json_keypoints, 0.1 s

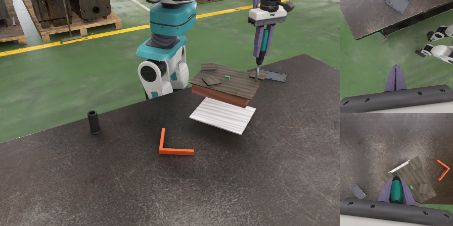R 556 -353 312, 0 0 -100, -71 -71 -1, 27. L 399 391 261, 0 1 -100, -76 -65 0, 2. Base. Camera 673 -1458 802, -33 73 -59, 91 41 0
{"right": {"points": [556.0, -353.8, 431.8, 573.2, -336.5, 311.9, 539.7, -370.1, 311.7]}, "left": {"points": [399.0, 389.1, 381.5, 390.3, 383.6, 261.4, 406.7, 397.6, 261.5]}, "base": [0.0, 0.0, 0.000]}

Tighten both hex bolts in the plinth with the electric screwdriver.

{"right": {"points": [556.3, -354.6, 429.8, 565.1, -348.6, 309.9, 548.6, -360.0, 309.8]}, "left": {"points": [399.3, 388.9, 381.4, 391.1, 383.9, 261.4, 406.4, 397.0, 261.4]}}
